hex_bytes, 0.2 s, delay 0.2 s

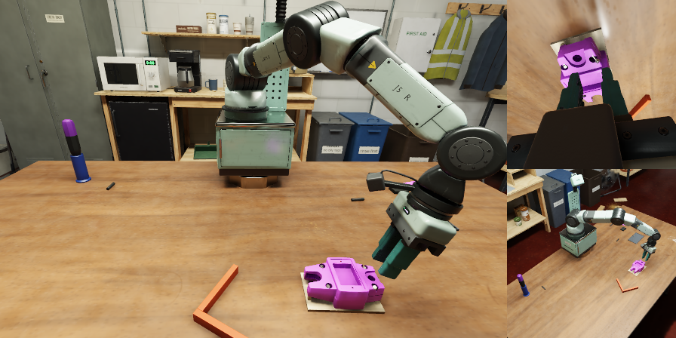R 244 326 338, -28 96 4, -12 0 -99, 26. Camera 1187, 1 41 91, 100 -3 0

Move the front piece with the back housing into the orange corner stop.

80E8098828158DA8B4B8F
